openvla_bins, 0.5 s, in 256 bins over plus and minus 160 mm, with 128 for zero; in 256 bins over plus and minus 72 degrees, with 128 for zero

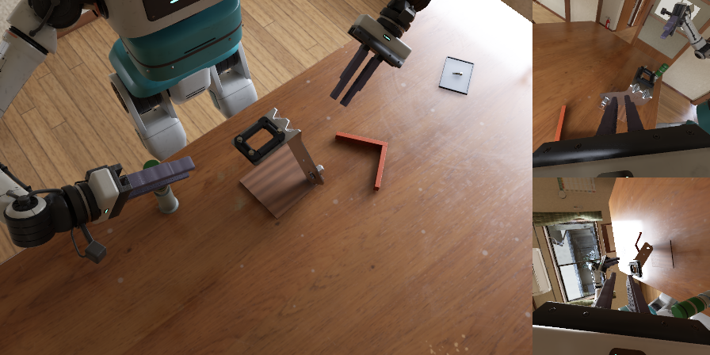R -147 -15 855, 79 -31 53, -41 38 83, 25. L 162 -175 1055, -56 81 18, -82 -50 -28, 17. Base. Camera 1828, 0 -46 -89

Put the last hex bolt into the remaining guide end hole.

128 128 128 128 128 128 50 206 102 175 165 114 109 34 128 128 128
